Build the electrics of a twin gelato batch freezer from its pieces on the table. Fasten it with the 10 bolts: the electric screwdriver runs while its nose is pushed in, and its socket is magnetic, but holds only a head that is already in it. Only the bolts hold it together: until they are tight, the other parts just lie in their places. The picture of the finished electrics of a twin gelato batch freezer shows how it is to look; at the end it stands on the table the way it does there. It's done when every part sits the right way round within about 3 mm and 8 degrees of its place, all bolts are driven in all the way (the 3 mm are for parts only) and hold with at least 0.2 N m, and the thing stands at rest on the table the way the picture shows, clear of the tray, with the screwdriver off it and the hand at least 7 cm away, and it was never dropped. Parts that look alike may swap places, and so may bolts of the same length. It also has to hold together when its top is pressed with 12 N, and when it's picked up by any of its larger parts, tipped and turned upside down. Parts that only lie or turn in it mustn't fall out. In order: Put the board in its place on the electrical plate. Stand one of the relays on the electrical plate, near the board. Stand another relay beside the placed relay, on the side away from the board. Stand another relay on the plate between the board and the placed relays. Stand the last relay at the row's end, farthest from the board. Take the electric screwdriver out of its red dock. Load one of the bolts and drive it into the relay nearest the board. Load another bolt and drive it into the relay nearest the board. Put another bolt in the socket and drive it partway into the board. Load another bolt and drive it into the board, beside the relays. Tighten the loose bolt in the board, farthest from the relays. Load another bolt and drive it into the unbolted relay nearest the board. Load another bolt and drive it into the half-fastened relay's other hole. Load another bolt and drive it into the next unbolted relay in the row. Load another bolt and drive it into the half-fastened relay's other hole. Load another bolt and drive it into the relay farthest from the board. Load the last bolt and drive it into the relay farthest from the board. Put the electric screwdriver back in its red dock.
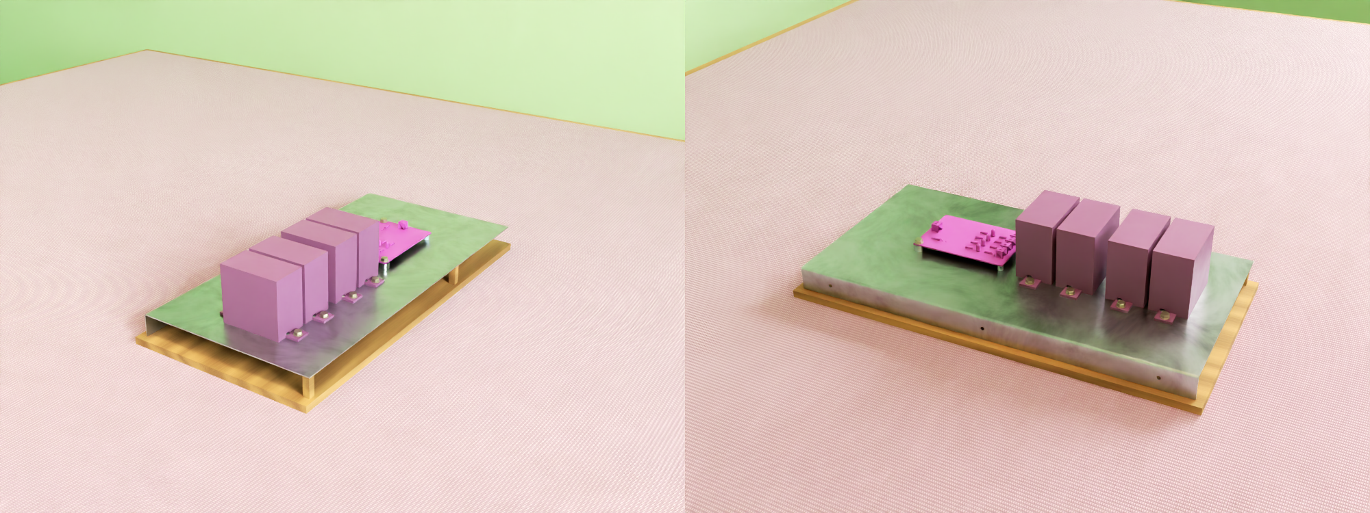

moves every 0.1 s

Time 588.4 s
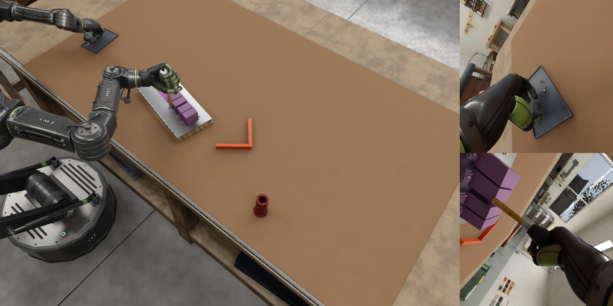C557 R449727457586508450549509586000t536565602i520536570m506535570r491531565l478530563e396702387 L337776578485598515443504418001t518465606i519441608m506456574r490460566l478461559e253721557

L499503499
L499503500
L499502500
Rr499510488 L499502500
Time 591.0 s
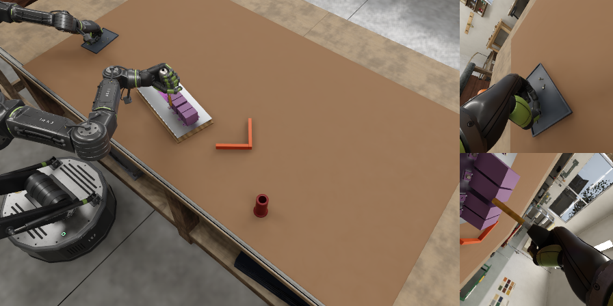C557 R449727457586508450549509586000t536565602i520536570m505535570r491531566l478530563e396702388 L336777578486598515443505418000t517461606i519447607m506457574r490460566l478461559e252722557

Lt500500499i500501500
Lt501498498i501502498m500500497r500500498l501500498
Lt501497497r500500497
Lt501496498i501503499m500500497r500500497l501500497
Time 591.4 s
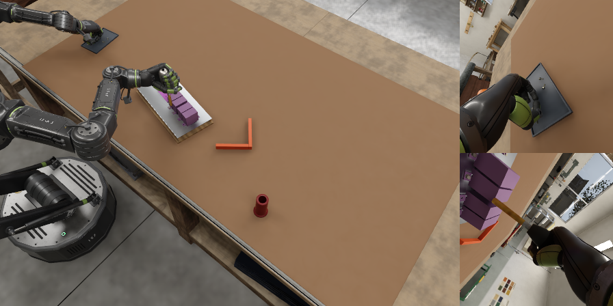C557 R449727458586508450549509586000t536566601i520536570m505535570r491531566l478530563e396702388 L336777578486598515443505418000t518460605i520447606m506456571r490460563l479461558e251722557

Lm500500497r500500497
Lm500500497r500500497l500500498
Lm500500497r500500497l500500498
Rt498504498 Lm500500497r500499497l500499498
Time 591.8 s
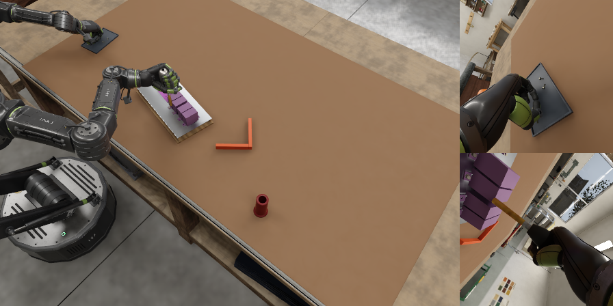C557 R449727457586508450549509586000t536566601i520536570m505535570r491531566l478530563e396702388 L336777578486598516443505418000t518460605i520447607m506456568r490460560l479461555e251722557

Lm500500497r500499497l500499498
Lm500500497l500499498
Rm500508488 Lm500500497r500499498l500499498
Lm500499498l500499498
Lr500499499
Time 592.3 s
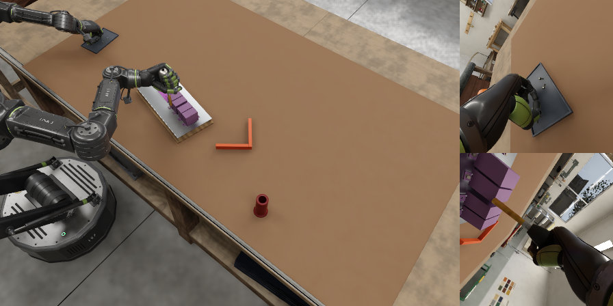C557 R449727457586508450549509586000t536565601i520536570m506535570r491531566l479530563e396702388 L336777578486598516443505418000t518460605i520447607m506456563r490458557l478459551e251722557

Lm500499499r500499499l500499499
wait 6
Rm500509489
hold
hold
Ri502507484
hold
hold
hold
Rt498505498l500511488
hold
hold
hold
hold
Ri501507485
Rt498506496m499508489
hold
hold
hold
hold
hold
Rl501510487
hold
L498502498i500504499
L498501498
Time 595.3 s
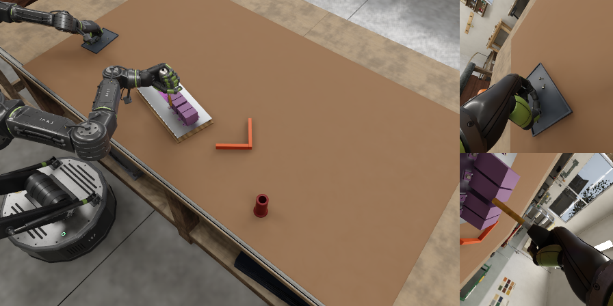C557 R449727457586508450549509586000t536565602i520536570m505535570r491531566l478530562e396702388 L336777577486598515443505418000t518460606i520447607m506455563r490458556l478458551e251722557

L498499499
L498497499t500496498
L498494500t500495498
L499492501500498500500i501505498
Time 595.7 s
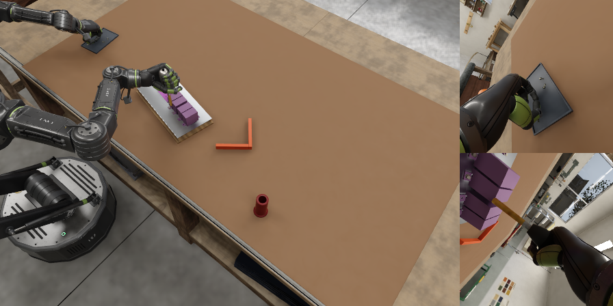C557 R449727457586508450549509586000t536565602i520536570m505535570r491531566l478530562e396702388 L335776577485598515443504418000t518460606i519447608m506455563r490458556l478458551e251721557

L500493502500494500500t501495498i501505497
L502495503500491500500
L502497506500487500500
L503498507500484500500
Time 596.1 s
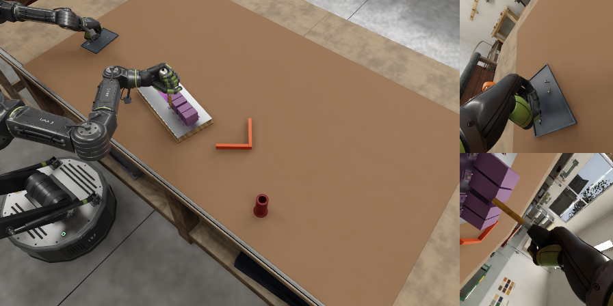C557 R449727457586508450549509586000t536565602i520536570m505535570r491531566l478530562e396702387 L336774579483598512457504410000t518460606i520447608m506455563r490458556l478458551e255721556

L503499508501482500500
L502499507501481500500
Rl501511488 L502499507500481500500
L502498508500482500500e523497491
